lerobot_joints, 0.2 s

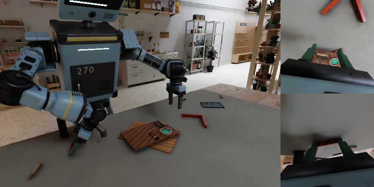R joints 95 23 -118 104 -103 98 17, 331 -212 17, -20 -58 -79, 95 -33 0, 66. L joints 52 55 -35 113 64 -103 125, 426 343 122, 0 0 -100, 100 -8 0, 67. Torso joints 457. Base. Camera 1024 -274 472, -80 51 -31, 55 84 -3
{"right_j1.pos": 94.7, "right_j2.pos": 22.8, "right_j3.pos": -117.8, "right_j4.pos": 103.5, "right_j5.pos": -102.6, "right_j6.pos": 98.1, "right_j7.pos": 17.3, "right_grip.pos": 60, "left_j1.pos": 52.2, "left_j2.pos": 55.0, "left_j3.pos": -34.6, "left_j4.pos": 112.9, "left_j5.pos": 63.8, "left_j6.pos": -102.9, "left_j7.pos": 125.1, "left_grip.pos": 61, "t1.pos": 456.8, "forward.pos": 0.0, "left.pos": 0.0, "turn_left.pos": 0.0}

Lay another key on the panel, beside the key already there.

{"right_j1.pos": 94.8, "right_j2.pos": 22.9, "right_j3.pos": -117.8, "right_j4.pos": 103.7, "right_j5.pos": -102.5, "right_j6.pos": 98.2, "right_j7.pos": 17.3, "right_grip.pos": 49, "left_j1.pos": 52.2, "left_j2.pos": 55.0, "left_j3.pos": -34.6, "left_j4.pos": 112.9, "left_j5.pos": 63.8, "left_j6.pos": -102.9, "left_j7.pos": 125.1, "left_grip.pos": 61, "t1.pos": 456.8, "forward.pos": 0.0, "left.pos": 0.0, "turn_left.pos": 0.0}
